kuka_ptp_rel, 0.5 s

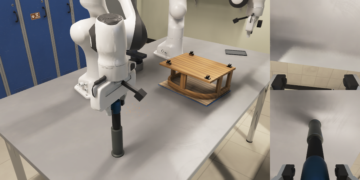R joints 4 -1 -38 141 1 38 -46, 456 -630 200, 3 0 -100, 19 -98 1, 56. L joints -35 -5 25 141 3 44 -2, 523 441 230, 0 0 -100, -17 99 0, 80. Camera 939 -1093 620, -58 67 -47, 76 65 0

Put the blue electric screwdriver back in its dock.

R: PTP_REL {A1 -0.24, A2 -2.25, A3 0.18, A4 -0.57, A5 -2.16, A6 2.34, A7 1.60}
